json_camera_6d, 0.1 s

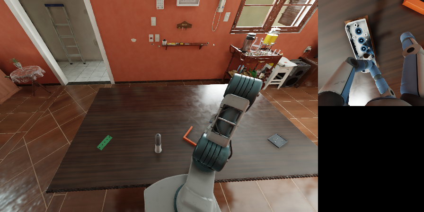R 408 174 882, 0 71 70, -45 -62 64, 0, tips 0 -9 157, 97 0 156, 0 8 157, -98 0 156. Base. Head -11 44. Camera 807, 0 -72 -70
{"arm": {"position": [0.408, 0.174, 0.882], "rotation": [-0.892, 0.319, -0.321, -0.453, -0.624, 0.636], "gripper": 0.000, "thumb": [0.000, -0.009, 0.157], "index": [0.097, 0.000, 0.156], "middle": [0.000, 0.008, 0.157], "ring": [-0.098, 0.000, 0.156]}, "base": [0.000, 0.000, 0.000], "head": [-0.187, 0.771]}

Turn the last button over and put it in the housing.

{"arm": {"position": [0.420, 0.185, 0.879], "rotation": [-0.902, 0.305, -0.306, -0.432, -0.632, 0.643], "gripper": 0.000, "thumb": [0.000, -0.003, 0.154], "index": [0.098, 0.000, 0.155], "middle": [0.000, -0.002, 0.152], "ring": [-0.098, 0.000, 0.156]}, "base": [0.000, 0.000, 0.000], "head": [-0.187, 0.771]}
